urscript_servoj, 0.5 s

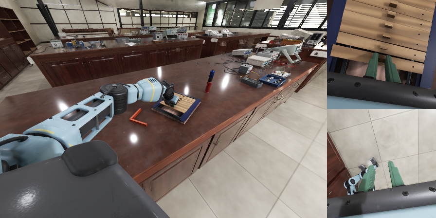R joints 94 103 -66 136 -86 86 -127, 300 -440 156, -1 0 -100, -34 -94 0, 31. L joints 110 35 -97 45 83 -50 19, 750 405 49, 46 5 -88, 7 -100 -2, 17. Torso joints 381. Base. Head 38 39. Camera 191 53 535, 62 48 -62, 62 -79 0
servoj([1.6425, 1.8060, -1.1516, 2.3654, -1.5026, 1.5035, -2.2168]) # right
rq_move(184) # right
servoj([1.9217, 0.6121, -1.6920, 0.7915, 1.4554, -0.8736, 0.3257]) # left
rq_move(216) # left
set_torso([0.381])
set_base([0.000, 0.000, 0.0000])
set_head([0.6629, 0.6732])

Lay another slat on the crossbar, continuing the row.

servoj([1.9056, 0.6085, -1.6764, 0.7733, 1.4725, -0.8598, 0.3053]) # left
rq_move(254) # left
set_head([0.6609, 0.6732])
